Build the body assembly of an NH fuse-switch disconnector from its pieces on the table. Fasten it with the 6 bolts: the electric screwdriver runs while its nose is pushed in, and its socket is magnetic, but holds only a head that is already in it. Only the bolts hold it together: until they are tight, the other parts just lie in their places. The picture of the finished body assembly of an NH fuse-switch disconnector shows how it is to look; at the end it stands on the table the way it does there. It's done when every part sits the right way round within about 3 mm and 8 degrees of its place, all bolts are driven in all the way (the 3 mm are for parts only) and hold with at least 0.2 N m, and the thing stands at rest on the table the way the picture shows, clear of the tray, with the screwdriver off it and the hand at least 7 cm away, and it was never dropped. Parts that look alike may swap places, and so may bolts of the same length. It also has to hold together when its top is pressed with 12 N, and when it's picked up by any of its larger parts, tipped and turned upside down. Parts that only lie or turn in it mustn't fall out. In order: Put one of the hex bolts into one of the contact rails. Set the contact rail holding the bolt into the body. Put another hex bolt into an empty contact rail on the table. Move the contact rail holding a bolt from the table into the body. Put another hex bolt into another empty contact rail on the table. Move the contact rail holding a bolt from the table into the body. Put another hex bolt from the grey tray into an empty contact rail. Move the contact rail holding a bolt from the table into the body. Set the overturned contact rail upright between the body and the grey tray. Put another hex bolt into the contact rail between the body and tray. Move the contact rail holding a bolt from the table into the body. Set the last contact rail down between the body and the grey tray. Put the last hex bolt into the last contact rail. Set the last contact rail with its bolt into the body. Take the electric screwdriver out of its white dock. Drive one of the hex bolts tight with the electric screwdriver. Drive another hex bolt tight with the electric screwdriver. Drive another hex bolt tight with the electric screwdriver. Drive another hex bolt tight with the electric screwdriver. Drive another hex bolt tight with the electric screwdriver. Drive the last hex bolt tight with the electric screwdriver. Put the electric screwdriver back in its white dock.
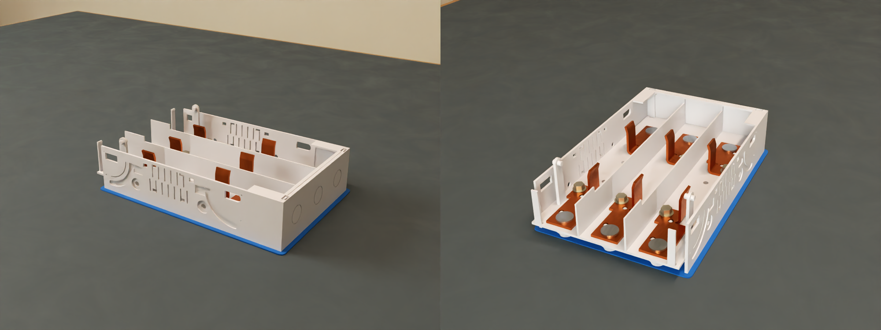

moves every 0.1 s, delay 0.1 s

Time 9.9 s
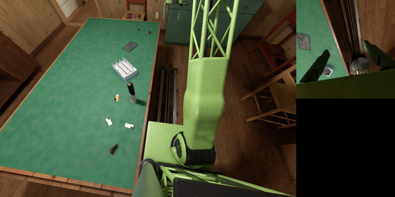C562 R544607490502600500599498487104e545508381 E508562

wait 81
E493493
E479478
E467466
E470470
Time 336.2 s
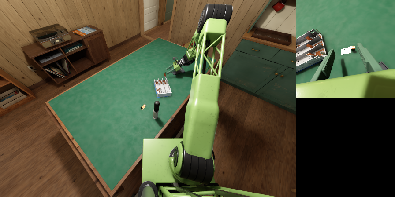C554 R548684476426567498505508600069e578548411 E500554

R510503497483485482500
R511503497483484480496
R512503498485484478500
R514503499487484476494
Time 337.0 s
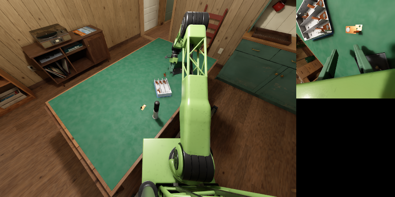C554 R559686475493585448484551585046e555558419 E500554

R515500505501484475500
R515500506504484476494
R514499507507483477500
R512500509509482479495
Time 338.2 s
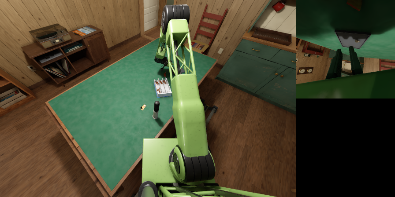C554 R573687488574564518454530584021e532548414 E500554

R502505510511483500500
R502505509510484502500
R502504507509484503500
R501505507508484503500
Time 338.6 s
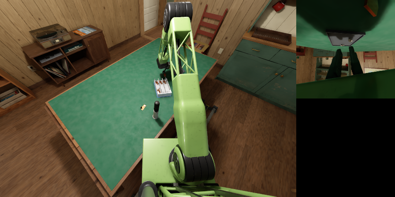C554 R573688492566560546434516574021e536546413 E500554

R500505507507484504500
R500504507507484505500
R500503506506486505500
R500503504504489504500
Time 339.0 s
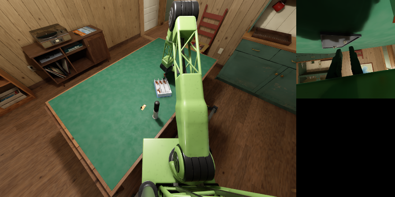C554 R573690495549557566418504557021e544545413 E500554

R500501502502493503500
hold
R499500500
hold
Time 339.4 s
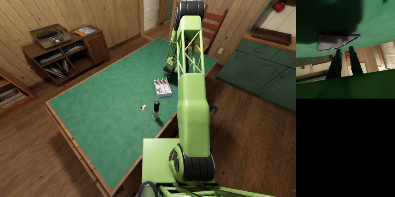C554 R573690496541557571413500550021e547545413 E500554

hold
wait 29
R502501502500500500497
R508505508500501500500
R512509512
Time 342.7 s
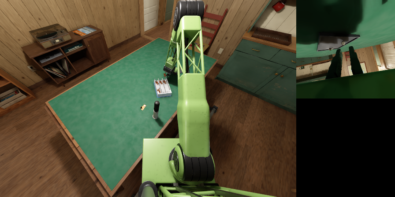C554 R573691497541557571413500550017e548546413 E500554

R509511508
R503510502
R500507500
R499504500
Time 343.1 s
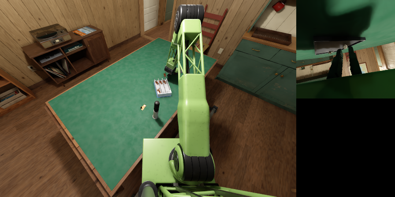C554 R576695499542557571414500551018e549551415 E500554

R500501500
hold
hold
hold
hold
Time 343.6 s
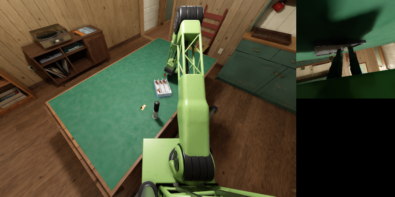C554 R576696499542557571414500551018e549551416 E500554

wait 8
R500500500500501500482
hold
hold
hold
hold
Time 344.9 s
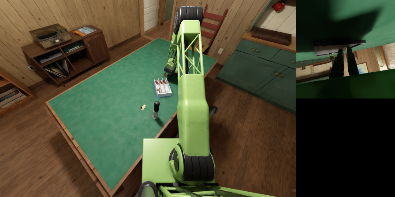C554 R576696500542557570414500551011e549551416 E500554

hold
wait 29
R500499500
R499494500
R499487500
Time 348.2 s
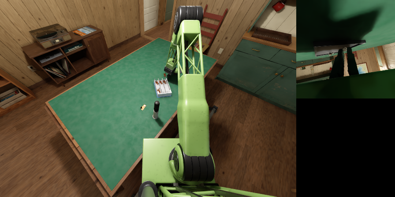C554 R576695499542557570414500551010e549550415 E500554

R499478499
R499473500
R500478500
R500488500500500501500
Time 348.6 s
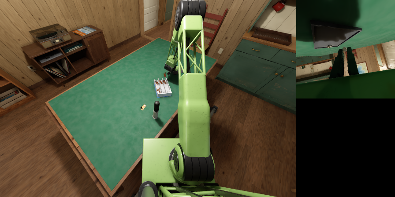C554 R576685500542557571414500551010e548542411 E500554

R499496500501503503500
R498498499503508505500
R496499498506514509500
R494500498509518512500
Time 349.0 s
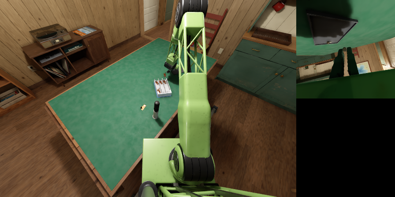C554 R575683499545557569419493559010e546541410 E500554

R493500497511521513500
R493501496512523514500
R492500495512523515500
R492500495512523515500
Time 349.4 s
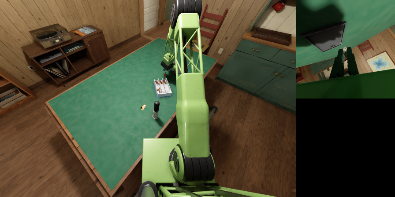C554 R573683498554557562447466577010e539542411 E500554

R493500495513523515500
R493502496513523514500
R492501496513523514500
R492501496514524514500
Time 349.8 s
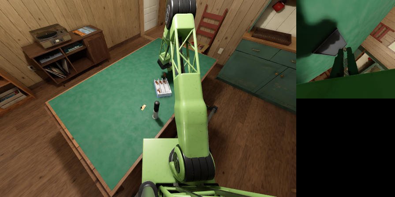C554 R570683496561558553486441580010e534543411 E500554

R492500496514524513500
R491501496514523513500
R491501496514523513500
R492501496514524513500
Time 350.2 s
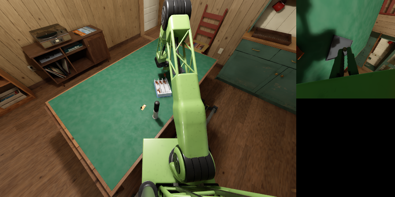C554 R567683493566561543527427562010e529544411 E500554

R491501496514524512500
R491500496514524512500
R490500496514524512500
R491501496514524511500
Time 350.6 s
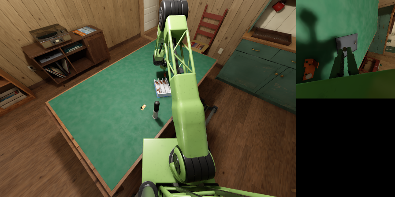C554 R563684491568566532559425529010e526544411 E500554

R490501497514524511500
R490501496514525511500
R490500495514525510500
R491501495514525510500
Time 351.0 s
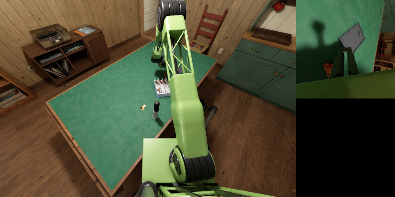C554 R558684489567571522574434486010e524544411 E500554

R491502496513525510500
R490502496513525510500
R489503495513525509500
R489502495513526509500
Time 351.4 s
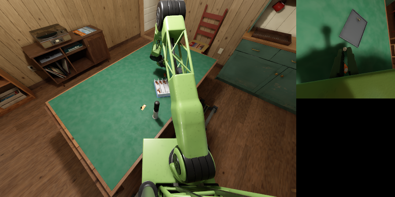C554 R554685486562577512569453445010e524544411 E500554

R489501496512526509500
R488501497511526509500
R488501496511526509500
R489501496511527508500
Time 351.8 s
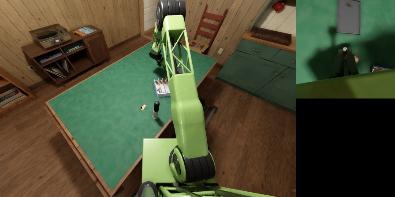C554 R548686484554584503545474414010e524544410 E500554

R490501495511527508500
R489502495510526508500
R489501496508525508500
R490502497507523507500
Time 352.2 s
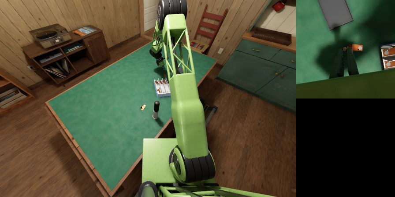C554 R543687483544590498508494401010e526542410 E500554

R494505498505517505500
R496507499504511504500
R498509500502506502500
R499507500
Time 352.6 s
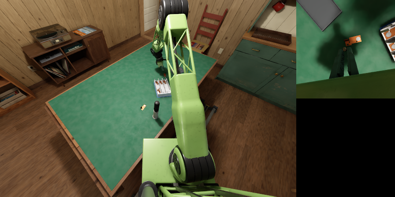C554 R540689482536593495485501401010e527543410 E500554

R499504500500500500500
R500501500
hold
hold
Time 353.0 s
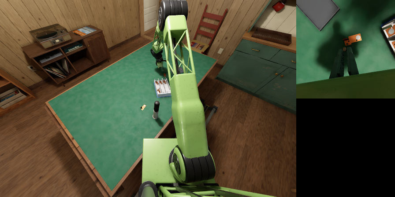C554 R540691482536593495484501401010e527544411 E500554

hold
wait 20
R501503498501499500500
R502508496503497500500
R503512496504497500500
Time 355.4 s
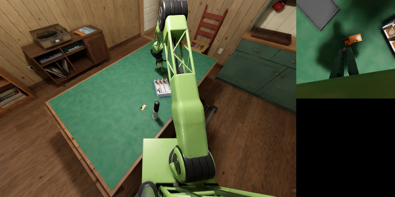C554 R540692481536593497486502401010e527544411 E500554

R503513498
R502511499
hold
hold
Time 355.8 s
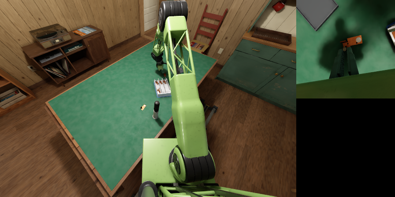C554 R541697480536593500488505401010e527546412 E500554

hold
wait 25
R500501500
R500503500
R501505500
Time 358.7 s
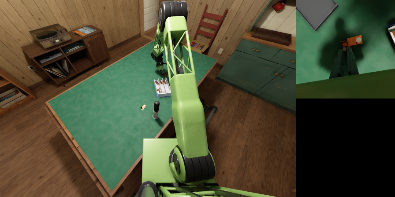C554 R541697480536593500488505401010e527546412 E500554

R501504500
R501502500
R501501500
R502502500
hold
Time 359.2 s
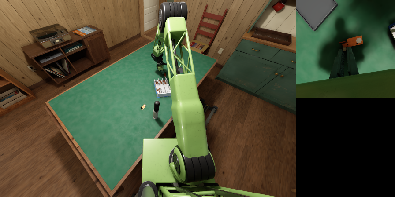C554 R542698480536593500488505401010e527547412 E500554

R501502500
R501502500
hold
hold
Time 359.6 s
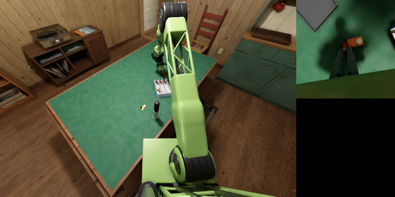C554 R542699480536593500487505401010e528547413 E500554

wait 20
R499501500500500500514
R499501500500500500506
hold
hold
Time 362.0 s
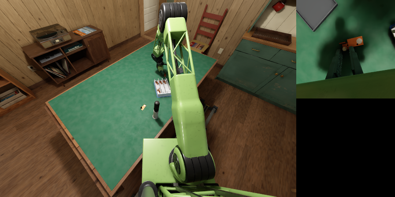C554 R542699480536593500488505401018e527547413 E500554

hold
hold
R500499500500500500505
hold
R501499500500500502500
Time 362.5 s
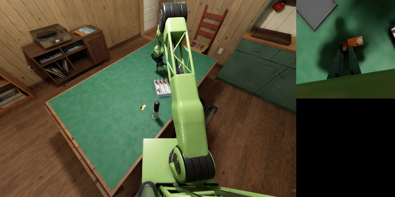C554 R542699480536593500488505401021e527547413 E500554

R502499499500500509500
R503499499500500514500
R505498499500500516500
R504498499500500516500
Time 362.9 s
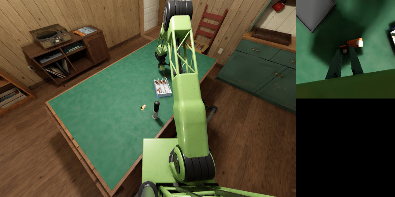C554 R543698480519598500487502401022e536544411 E500554

R504497498500500516500
R503499499500500514500
R502500500500500508500
hold
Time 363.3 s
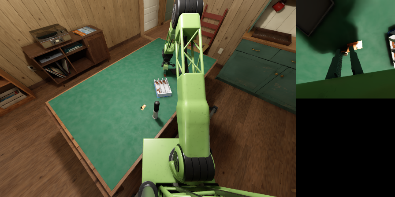C554 R544698479501600500487500401022e544542411 E500554

hold
hold
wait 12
R501500500
R502500500
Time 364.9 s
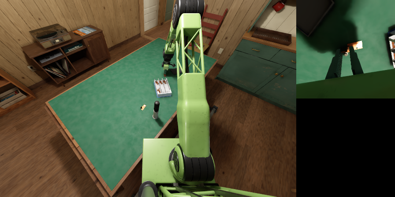C554 R544698479501600500487500401022e545542411 E500554

R504500501
hold
hold
hold
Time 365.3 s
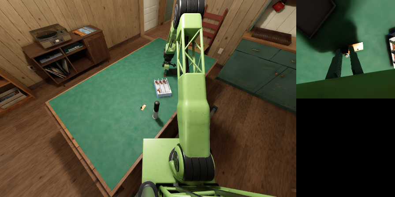C554 R545698480501600500487500401022e545542411 E500554

hold
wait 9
R500501500500500500478
hold
R500500500
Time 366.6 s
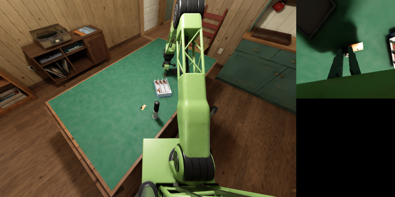C554 R545698480501600500487500401014e545542411 E500554

hold
hold
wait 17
R500499500
R500496500
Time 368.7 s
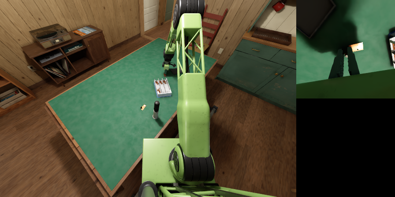C554 R545698480501600500487500401013e545542411 E500554

R500491500
R500487500
R500485500
R500486499
